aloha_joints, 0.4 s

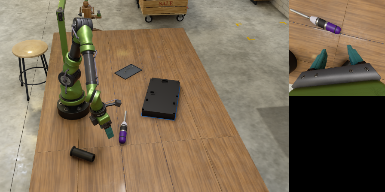R joints 26 17 -49 122 16 63 44, 160 -292 867, 22 10 -97, 39 -92 0, 66. Camera 143 -1389 1902, 13 78 -61, 99 -14 3
[0.460, 0.293, -0.856, 2.134, 0.281, 1.099, 0.765, 0.70]

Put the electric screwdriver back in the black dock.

[0.160, 0.255, -1.015, 2.198, 0.236, 0.932, 1.471, 0.70]
